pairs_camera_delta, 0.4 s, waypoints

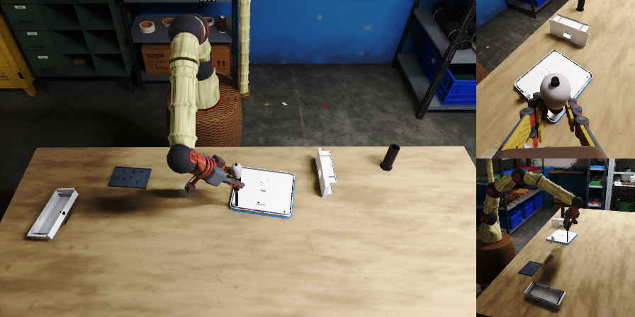R -6 74 1235, 53 26 81, 56 61 -57, 29. Base. Camera 1893, 0 -66 -75

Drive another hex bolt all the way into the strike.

position x=+0 y=+3 z=+5 rotation rx=+0.1 ry=+0.1 rz=+0.1 grip=-29
